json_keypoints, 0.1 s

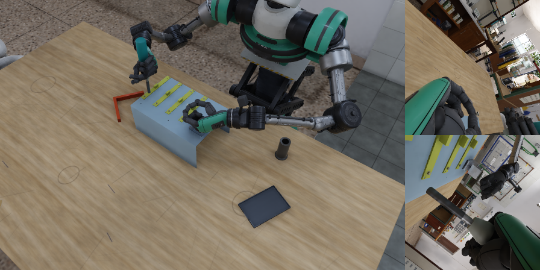R 632 -218 277, 99 13 -8, -14 98 -12, 0, tips 15 53 119, 23 43 123, 5 35 117, -9 39 71, -22 37 69. L 609 -16 260, -15 -99 1, -95 15 29, 0, tips 18 -39 106, 19 -51 108, 7 -44 67, -10 -41 60, -21 -41 54. Base. Camera 1151 454 1013, -50 -38 -78, -60 80 -1
{"right": {"points": [513.9, -233.1, 286.7, 633.8, -227.4, 277.8, 631.1, -207.8, 275.5], "thumb": [15.3, 53.4, 118.9], "index": [22.6, 42.7, 122.9], "middle": [4.5, 35.2, 117.2], "ring": [-9.4, 38.9, 71.5], "little": [-21.7, 37.4, 69.0]}, "left": {"points": [627.3, 103.0, 258.3, 599.7, -14.2, 262.8, 618.6, -17.1, 257.0], "thumb": [17.9, -38.5, 105.8], "index": [19.2, -51.3, 107.6], "middle": [6.7, -44.0, 66.9], "ring": [-9.8, -41.4, 59.7], "little": [-21.1, -40.9, 53.7]}, "base": [0.0, 0.0, 0.000]}

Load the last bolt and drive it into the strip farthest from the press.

{"right": {"points": [505.9, -188.8, 311.8, 625.9, -189.3, 302.2, 624.2, -169.5, 300.0], "thumb": [26.3, 74.4, 105.9], "index": [14.6, 22.7, 109.8], "middle": [3.9, 31.6, 114.3], "ring": [-9.6, 40.2, 65.6], "little": [-20.5, 39.2, 59.7]}, "left": {"points": [606.4, 113.7, 254.1, 579.2, -3.2, 264.5, 598.8, -6.3, 260.2], "thumb": [18.1, -41.0, 104.6], "index": [20.0, -48.8, 106.3], "middle": [6.7, -44.0, 67.1], "ring": [-9.8, -41.5, 59.7], "little": [-20.7, -40.9, 53.7]}}
